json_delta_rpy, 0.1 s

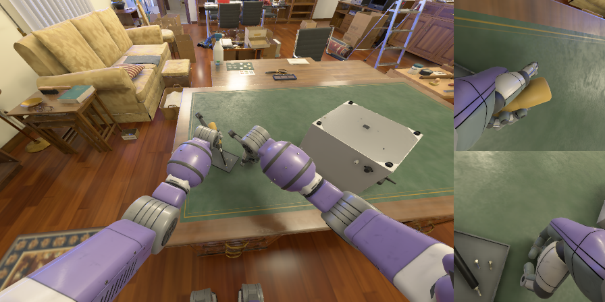R 528 -119 10, -8 32 -94, 66 -69 -29, 2, tips 18 35 107, 18 59 108, 7 43 74, -10 40 66. L 699 -33 55, 71 -66 -25, -20 -53 82, 0, tips 65 -96 79, 21 -32 80, 5 -27 64, -11 -28 56. Base. Head -5 50. Camera 163 -7 549, 63 -6 -77, -9 -100 0

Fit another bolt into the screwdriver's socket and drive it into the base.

{"right": {"grip": 0.01}, "left": {"position": {"x": -2.0, "y": -0.3, "z": 0.4}}}
